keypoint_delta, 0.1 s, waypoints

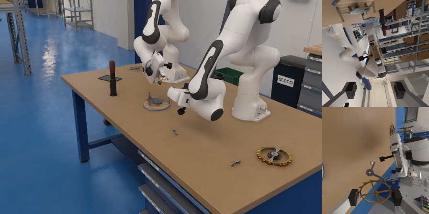R 11 515 1550, 47 57 -67, 23 -82 -53, 58. L 99 525 1417, -55 -11 83, -79 -23 -56, 66. Camera 713, 1 40 92, 100 -2 0

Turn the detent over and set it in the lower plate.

R493510505411542561489612585 L536460431505642487529626478
